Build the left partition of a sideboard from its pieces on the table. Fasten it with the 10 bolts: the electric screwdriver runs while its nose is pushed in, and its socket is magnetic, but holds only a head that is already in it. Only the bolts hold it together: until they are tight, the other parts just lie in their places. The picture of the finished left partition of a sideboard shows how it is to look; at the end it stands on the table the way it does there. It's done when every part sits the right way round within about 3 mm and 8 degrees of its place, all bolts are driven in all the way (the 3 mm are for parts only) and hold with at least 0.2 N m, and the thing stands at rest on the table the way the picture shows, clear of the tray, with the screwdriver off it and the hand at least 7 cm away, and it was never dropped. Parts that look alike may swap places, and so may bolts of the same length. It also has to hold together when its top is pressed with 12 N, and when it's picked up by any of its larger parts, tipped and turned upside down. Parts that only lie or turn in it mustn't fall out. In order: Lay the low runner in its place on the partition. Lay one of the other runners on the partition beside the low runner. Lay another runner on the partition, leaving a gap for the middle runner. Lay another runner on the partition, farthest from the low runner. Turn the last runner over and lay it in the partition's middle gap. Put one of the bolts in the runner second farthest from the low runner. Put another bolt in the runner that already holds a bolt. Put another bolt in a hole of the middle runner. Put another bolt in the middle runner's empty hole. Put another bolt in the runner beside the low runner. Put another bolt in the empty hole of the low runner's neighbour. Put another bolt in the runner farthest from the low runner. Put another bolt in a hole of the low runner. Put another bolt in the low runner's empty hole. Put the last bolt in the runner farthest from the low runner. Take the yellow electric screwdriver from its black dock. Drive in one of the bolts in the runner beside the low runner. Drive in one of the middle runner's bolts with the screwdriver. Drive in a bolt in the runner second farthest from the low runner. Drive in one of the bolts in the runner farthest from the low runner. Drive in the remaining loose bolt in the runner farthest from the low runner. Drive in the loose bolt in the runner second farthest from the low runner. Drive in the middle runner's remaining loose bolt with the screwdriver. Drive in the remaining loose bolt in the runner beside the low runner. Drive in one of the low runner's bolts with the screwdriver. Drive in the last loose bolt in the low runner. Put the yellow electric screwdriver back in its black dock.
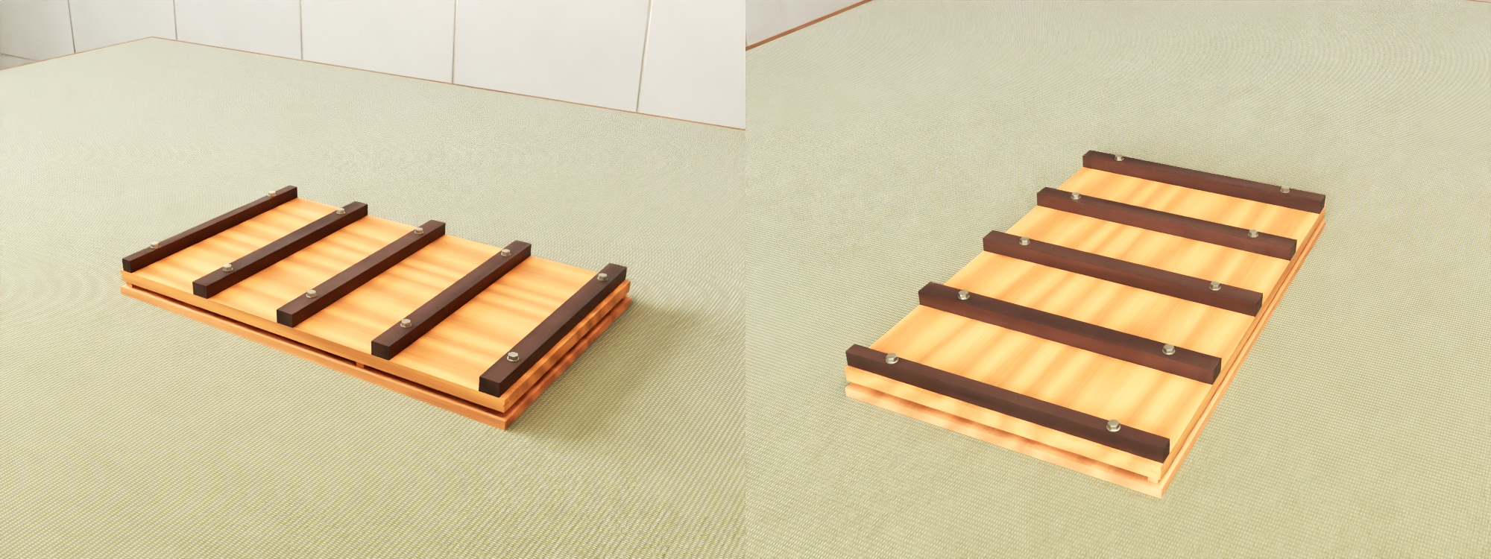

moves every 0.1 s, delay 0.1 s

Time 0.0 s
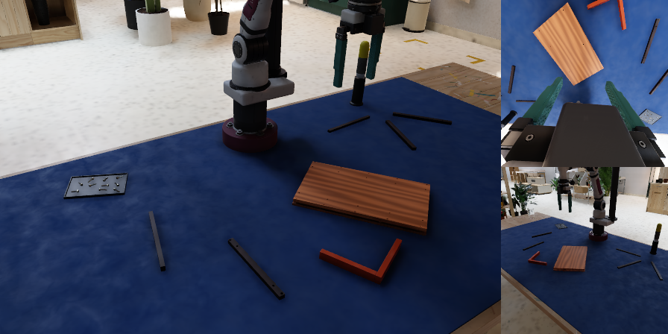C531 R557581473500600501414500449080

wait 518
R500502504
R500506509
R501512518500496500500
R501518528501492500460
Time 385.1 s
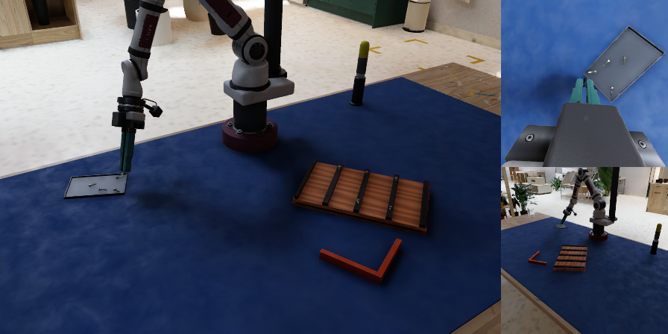C531 R425646486492586450432532566006

R552500483496511479500
R551499484498511479500
R551498484499510478500
R551498484500510477500
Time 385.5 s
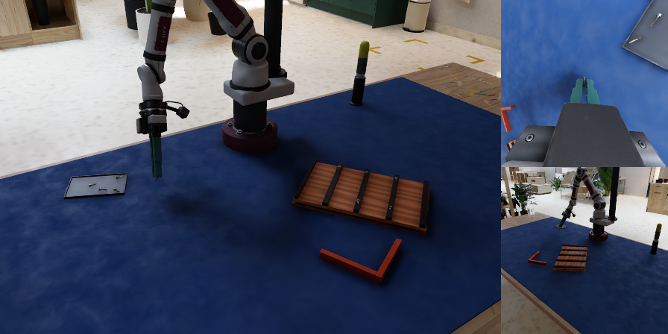C531 R447646479509584447456551574006

R550499485500510478500
R550499486502510478500
R549498486503509478500
R550498486504508478500
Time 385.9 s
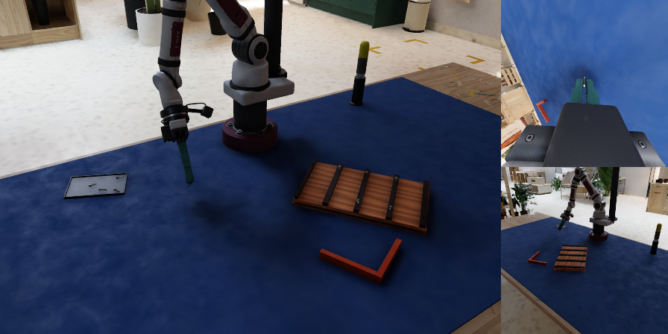C531 R469645473526580445487559580006

R551498486505508478500
R551498489507507479500
R551498493508506479500
R552498497509506480500
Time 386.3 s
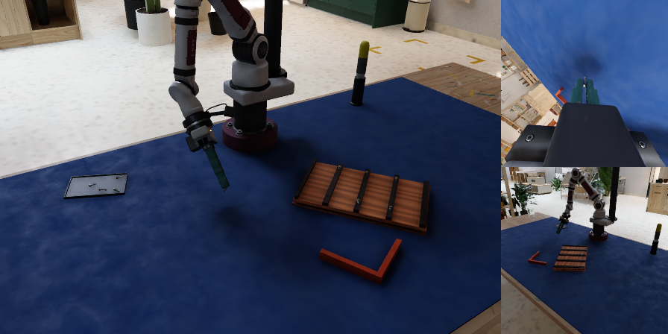C531 R491644467543574448514552584006

R552498499510505481500
R552498501511503482500
R553499503511502483500
R553499505511501484500
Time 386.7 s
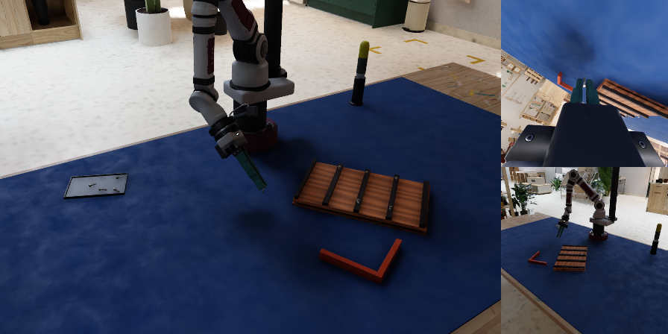C531 R513644466558567455532532589006

R553498506511499486500
R552499507511497488500
R549500507509496490500
R539504506508497492500
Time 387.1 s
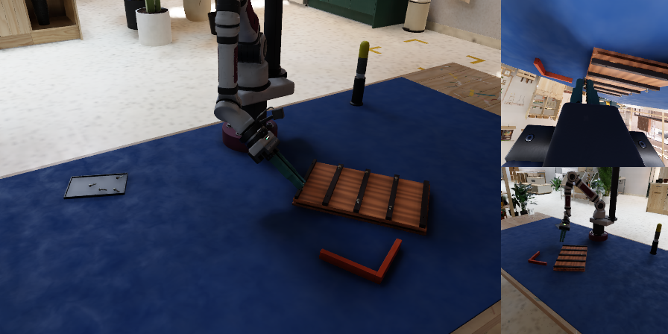C531 R536644469571562466536510593006

R527509505507498494500
R514509503504499496500
R505507501
R501504500
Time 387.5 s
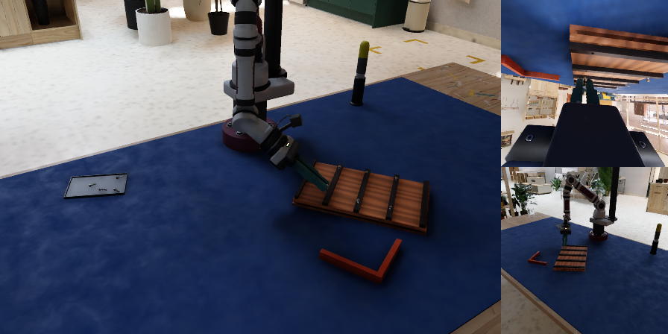C531 R548646471577558474533498594006

hold
hold
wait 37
R500501500501500500500
R501503500
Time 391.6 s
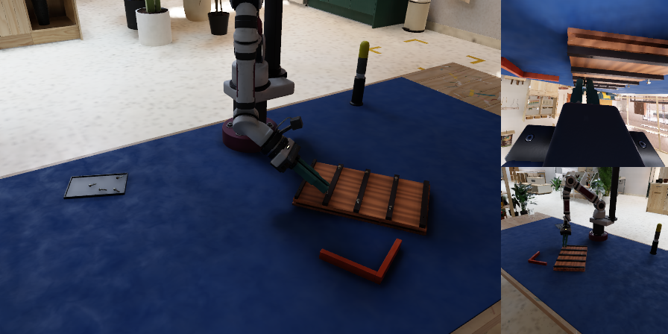C531 R549647471577558474533498594006

R501503500
R501502500
R501502500
hold
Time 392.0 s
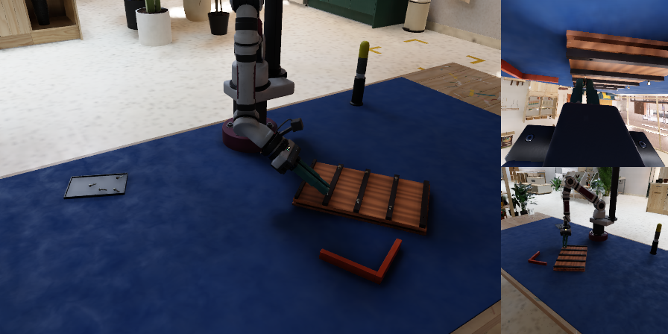C531 R549648471577558475533497594006

R500502500
R500502500
R501502500
R500502500
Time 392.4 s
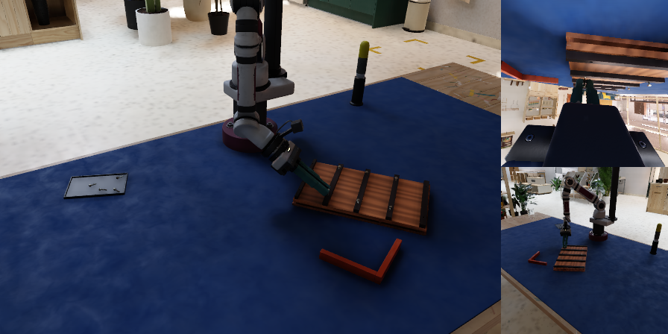C531 R549649471578558475533497594006

R500503500
R500503500
hold
hold
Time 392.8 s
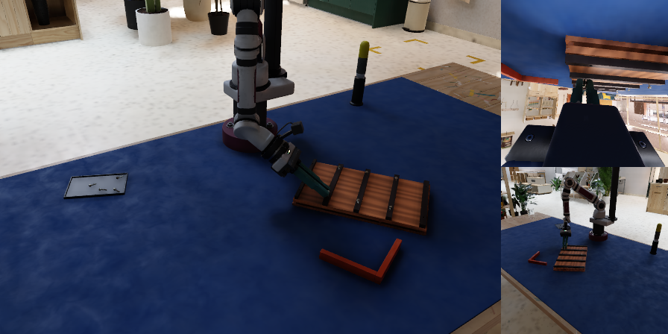C531 R549650471578558475533497594006

hold
hold
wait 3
R500500501500500500514
R500500501500500500504
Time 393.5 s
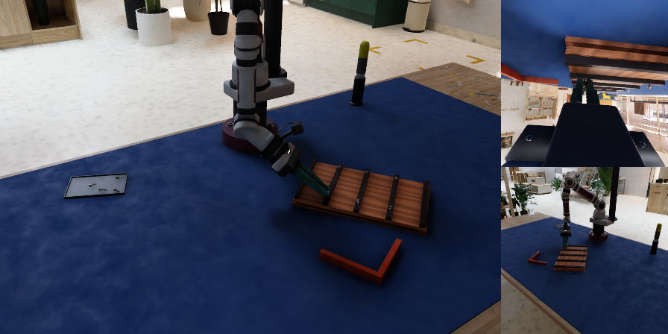C531 R549651471577558475533497594006

R500500500
hold
hold
hold
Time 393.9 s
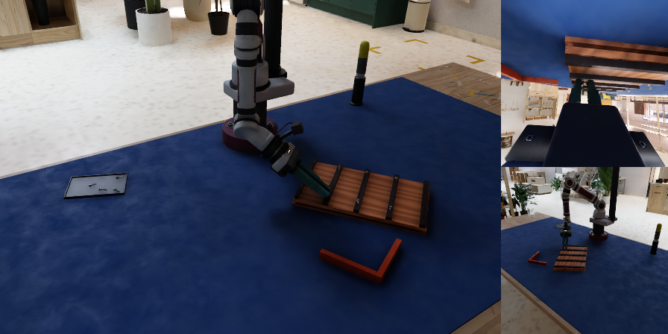C531 R549651471577558475533497594010

hold
hold
hold
hold
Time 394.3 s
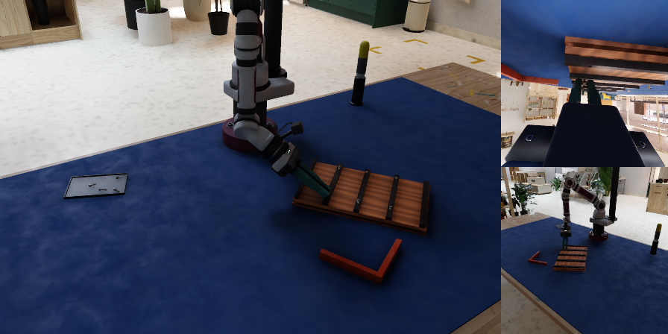C531 R549651471577558475533497594010

hold
hold
hold
hold
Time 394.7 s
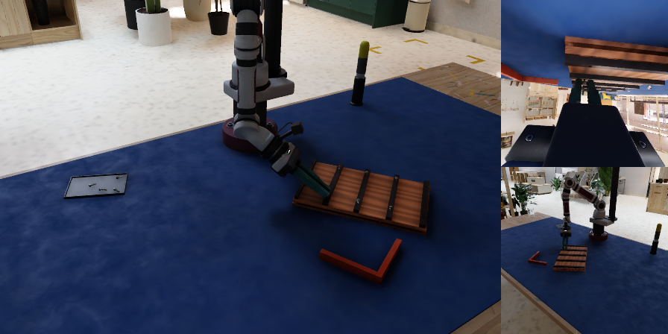C531 R549651471577558475533497594010

hold
hold
hold
hold
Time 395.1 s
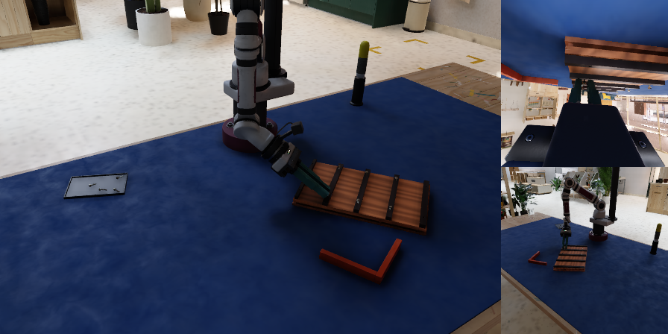C531 R549651471577558475533497594010

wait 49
R498496500500499500500
R495491499500498501500
R487490497501495502500
R478492495502490504500
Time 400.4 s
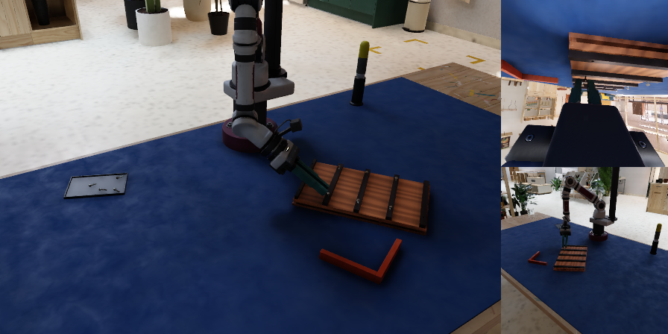C531 R548648471577559477531497595010

R471496494501486506500
R467498494501484508500
R465500494501483509500
R464501494501482510500
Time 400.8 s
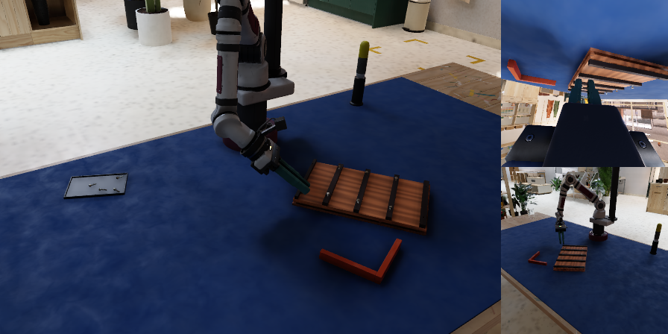C531 R535646468575566494511497599010

R464501495500480511500
R462501495499478512500
R461501496498476512500
R459501497496474513500
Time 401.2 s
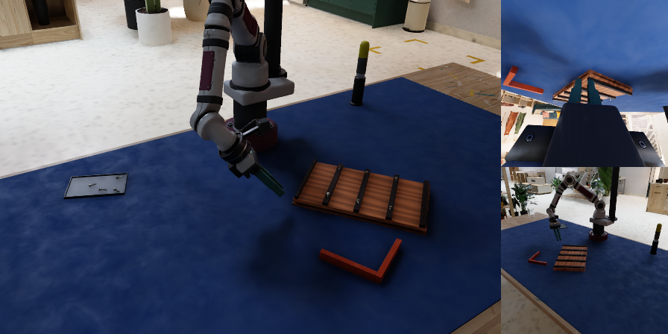C531 R518646466562577514480498598010

R458501498495472514500
R458500499494471514500
R457500501492470513500
R457501503490469512500
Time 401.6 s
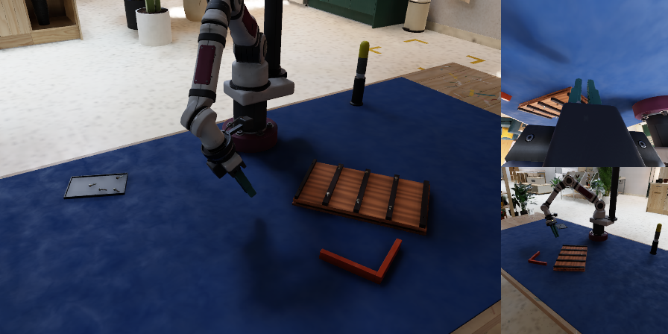C531 R500646465537589528443498582010

R457501505489469511500
R458500507488468510500
R459500509487468509500
R459500510486469507500
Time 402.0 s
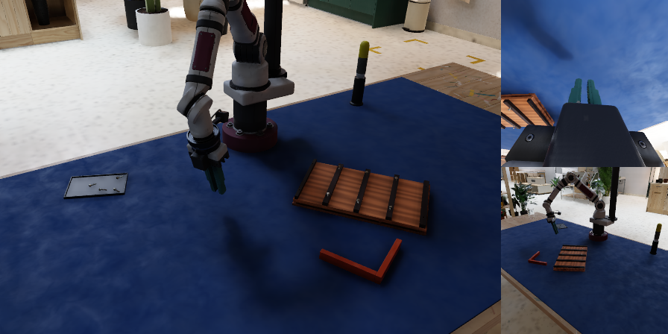C531 R481646467511597522412500548010

R461500512486470505500
R463500513487472504500
R466500512488474502500
R470500511489477501500
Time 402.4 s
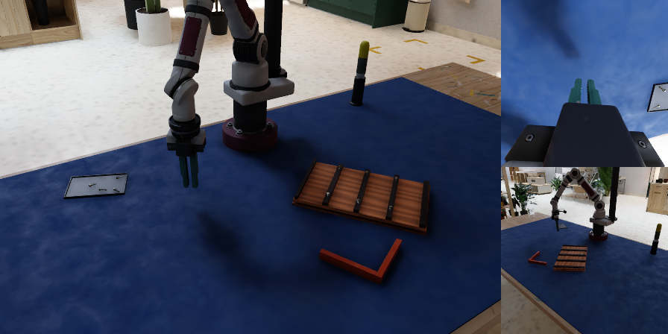C531 R465646472500600503400500507010

R473501509491480500500
R476500507492482500500
R477500506493484499500
R477500506493485499500
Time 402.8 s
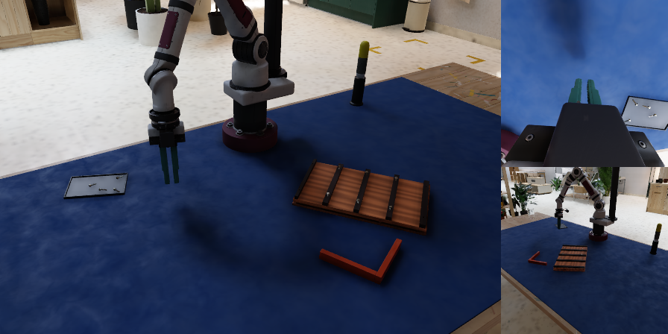C531 R453646475503599488402500478010

R477500506493485498500
R477500505494485498500
R475500505493484497500
R472500506493483496500
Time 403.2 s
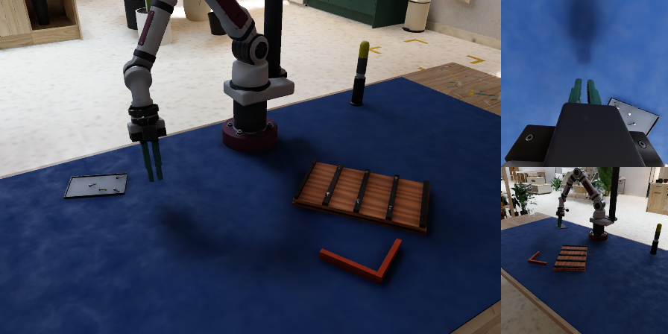C531 R443646477511597480410501456010

R468500506493482496500
R464500507492480495500
R462501507493480494500
R463501506494482494500
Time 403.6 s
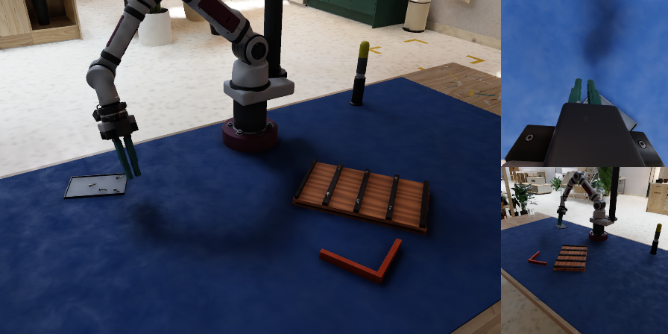C531 R429646480526593473426501433010

R471507506495486496500
R481513504496489497500
R491513502497493498500
R497509500499496499500
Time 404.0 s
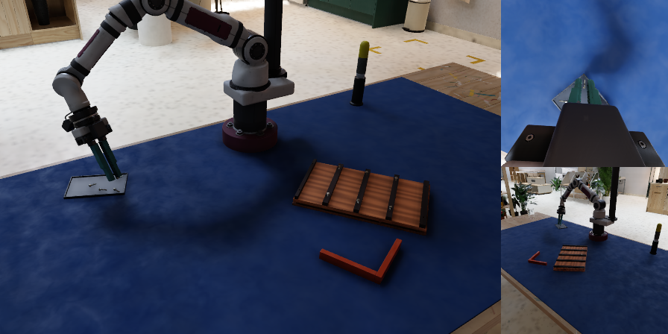C531 R418649482538589474441501419010

R499505499
hold
R500500500
hold
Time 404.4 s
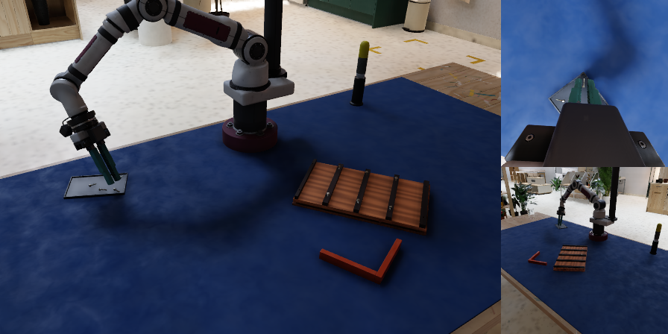C531 R417651482539588474443501418010

hold
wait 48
R500502500
R500505500
R499509500499499500500
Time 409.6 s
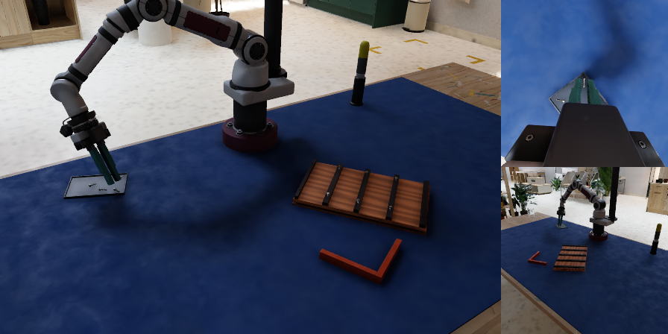C531 R417652482539589474443501418010

R499511501
R499510501
R500508500
R500506500
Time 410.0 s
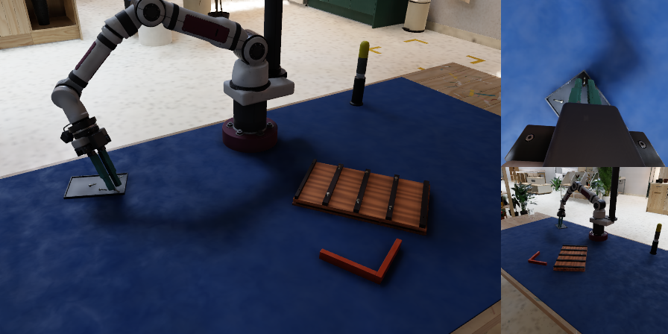C531 R417656483539588474444500417010

R500504500
hold
R500501500500500500490
hold
hold
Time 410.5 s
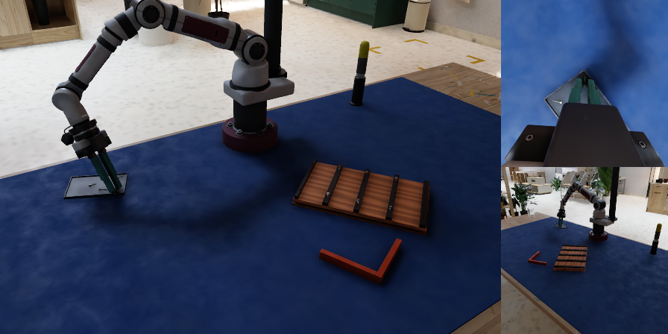C531 R417657483539588474444500417010

hold
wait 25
R500497499
R500491499500499501500
R504481498501497502500
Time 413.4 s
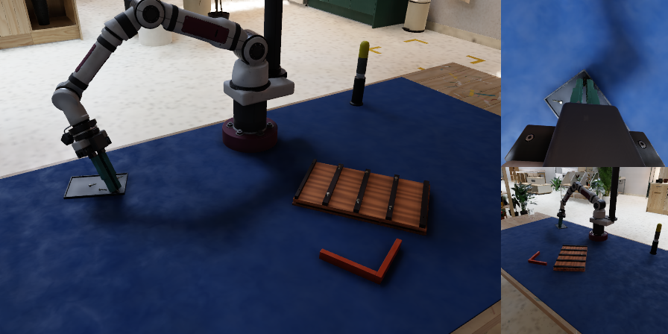C531 R417657482539588474444500417006

R511472496502494503500
R523475491503492504500
R536486486504490505500
R544495483504489506500
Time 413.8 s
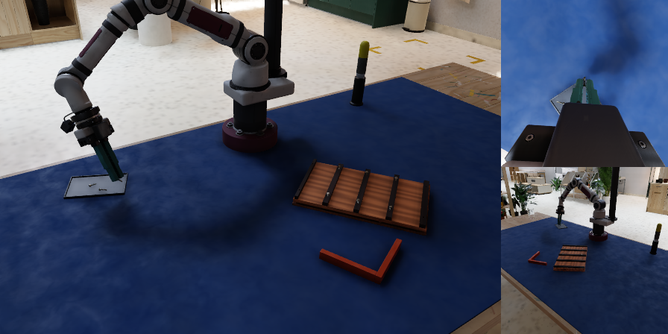C531 R422647480536591479450499413006

R546498482503488507500
R547498484503488507500
R547498485503487508500
R547498486503486508500
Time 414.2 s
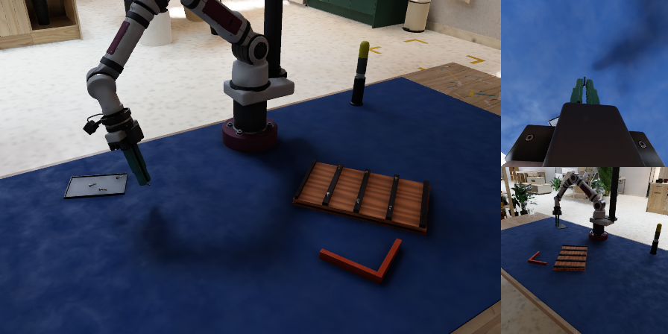C531 R442646473528595489466500406006

R547498487502486508500
R548499488501486509500
R548499490501486509500
R548499492501486509500
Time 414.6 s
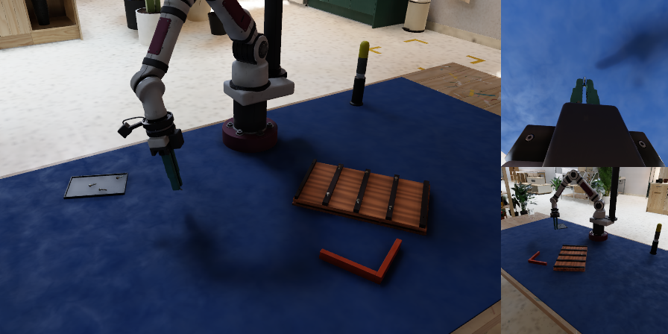C531 R462645468515599497486499401006

R548499493500486509500
R548499494499485509500
R548498495499485510500
R548498495498485510500
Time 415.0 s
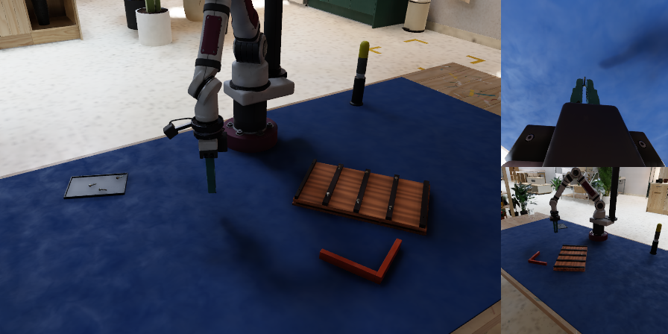C531 R483645465500600499508499400006

R548500496498485509500
R548500498497485509500
R548500499496484509500
R548500500496484509500
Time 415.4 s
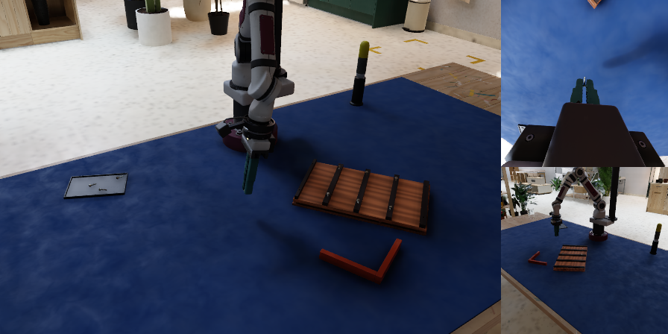C531 R504644463484598494530499404006

R549500501496484509500
R549500501495484508500
R549500500494484508500
R549500501493485508500
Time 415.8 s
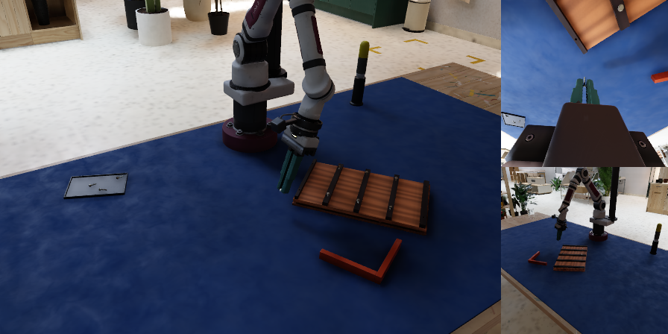C531 R525644464472594482552499414006

R550500502493485508500
R550499503493484507500
R551499504492484507500
R551500505492484506500
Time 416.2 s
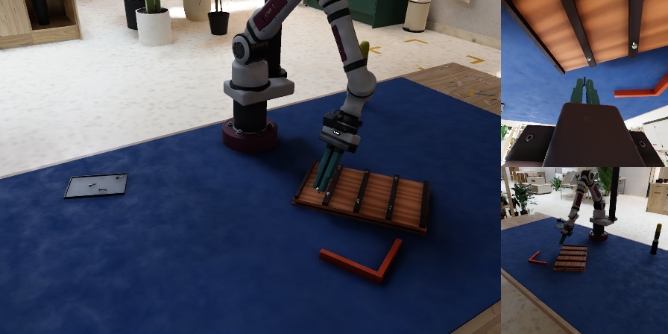C531 R546644465466587465570499429006

R552500507492484506500
R551500510491485505500
R551500512491486504500
R551500512491486504500
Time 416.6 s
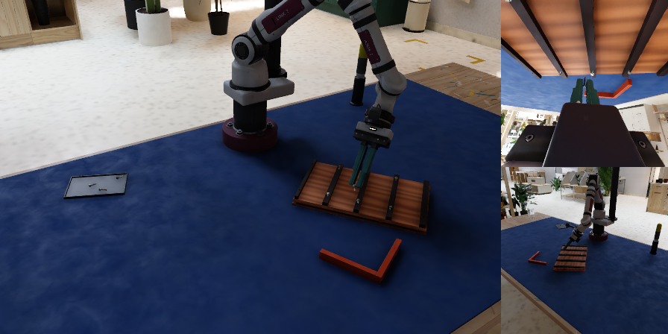C531 R568643469468578447584499446006

R551500513491486504500
R551500515491486503500
R550500516492486502500
R550501517492487502500
